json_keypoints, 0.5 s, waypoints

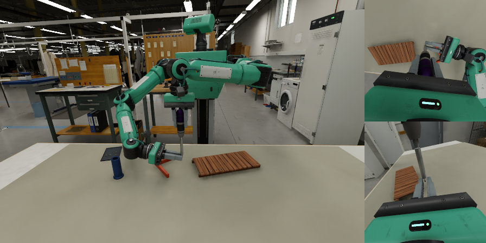R 680 -34 127, -9 98 -16, 100 9 0, 10. L 680 -24 273, 0 0 -100, 9 -100 0, 29. Base. Camera 1316 118 515, -92 -20 -33, -19 98 -4
{"right": {"points": [690.5, -151.5, 146.1, 664.8, -34.9, 126.7, 695.0, -32.2, 126.6]}, "left": {"points": [680.2, -24.0, 392.7, 682.2, -48.4, 272.6, 677.6, 0.8, 272.7]}, "base": [0.0, 0.0, 0.000]}

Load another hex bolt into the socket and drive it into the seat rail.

{"right": {"points": [691.8, -178.5, 151.1, 666.1, -61.9, 131.5, 696.3, -59.2, 131.4]}, "left": {"points": [680.1, -24.1, 393.4, 680.7, -34.0, 273.4, 678.8, -13.7, 273.5]}, "base": [0.0, 0.1, 0.000]}
